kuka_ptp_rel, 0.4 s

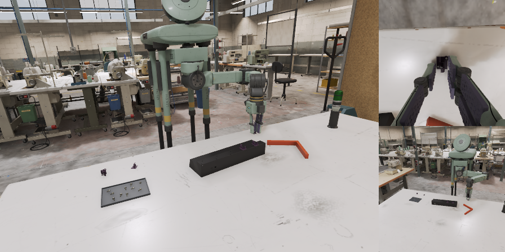R joints -93 88 87 128 90 93 147, 559 184 24, 0 0 -100, 4 100 0, 20. Torso joints 601. Base. Camera 1373 -503 429, -87 35 -34, 39 92 -6

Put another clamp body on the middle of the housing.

PTP_REL {A1 -0.07, A2 -0.71, A3 -0.01, A4 0.06, A5 0.55, A6 0.44, A7 0.04}
